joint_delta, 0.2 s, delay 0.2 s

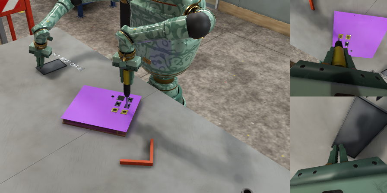R joints 71 63 -84 79 -132 78 143, 511 -487 28, 11 -15 -98, -58 79 -18, 8. L joints 126 33 -122 117 127 -78 121, 424 141 211, -1 0 -100, 40 -91 -1, 30. Torso joints 298. Base. Camera 1139 922 972, -57 -53 -63, -71 71 4

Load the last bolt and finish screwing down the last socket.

R496499501500496494508501 L501500500500501499501490 B500500500
